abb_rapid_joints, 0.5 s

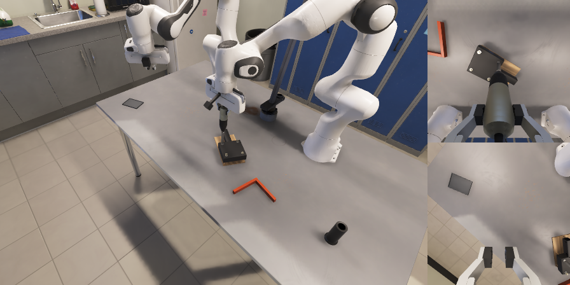R joints 6 -12 -9 130 -14 72 -42, 502 -422 331, -18 -19 -97, -71 71 0, 17. L joints 7 -4 36 133 2 50 41, 425 15 264, 0 1 -100, -1 -100 -1, 36. Camera 1023 556 841, -51 -51 -69, -72 69 2
T_ROB_R: MoveAbsJ [5.8,-11.6,-8.8,130.1,-13.6,72.2,-42.2], vmax, fine, tool0;
T_ROB_R: g_MoveTo 16.8;
T_ROB_L: MoveAbsJ [7.1,-3.6,36.2,132.7,2.2,50.3,41.4], vmax, fine, tool0;
T_ROB_L: g_MoveTo 36.5;

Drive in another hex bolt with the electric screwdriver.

T_ROB_L: MoveAbsJ [7.1,-3.4,36.2,133.3,2.3,49.4,41.4], vmax, fine, tool0;
T_ROB_L: g_MoveTo 0.0;
